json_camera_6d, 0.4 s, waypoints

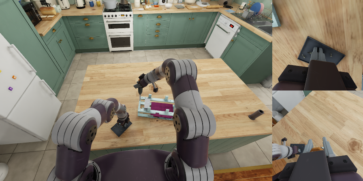R 8 -43 852, -55 25 80, 53 -64 56, 35. L -89 271 927, 6 67 74, -41 69 -59, 6. Base. Camera 899, 0 -64 -76
{"right": {"position": [0.008, -0.043, 0.852], "rotation": [-0.647, -0.730, -0.218, 0.530, -0.637, 0.559], "gripper": 0.035}, "left": {"position": [-0.089, 0.271, 0.927], "rotation": [0.909, 0.270, -0.318, -0.413, 0.693, -0.591], "gripper": 0.006}, "base": [0.000, 0.000, 0.000]}

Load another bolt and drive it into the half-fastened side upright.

{"right": {"position": [0.009, -0.043, 0.851], "rotation": [-0.648, -0.730, -0.217, 0.530, -0.637, 0.559], "gripper": 0.026}, "left": {"position": [-0.089, 0.272, 0.927], "rotation": [0.909, 0.270, -0.318, -0.413, 0.693, -0.591], "gripper": 0.000}, "base": [0.000, 0.000, 0.000]}
